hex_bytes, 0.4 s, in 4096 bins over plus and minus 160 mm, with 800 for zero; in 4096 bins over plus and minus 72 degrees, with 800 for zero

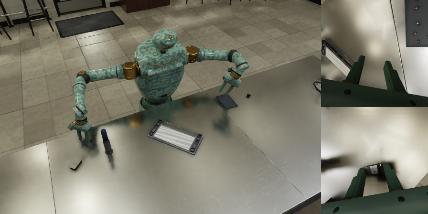R -518 1175 971, -8 97 -24, -96 -1 29, 38. L 406 1036 1247, -46 86 -21, 89 44 -14, 40. Base. Camera 1192, -2 68 73, 100 2 0

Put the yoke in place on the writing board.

7FA8048077FF7FD7FFC23800800800800800800A1B800800800
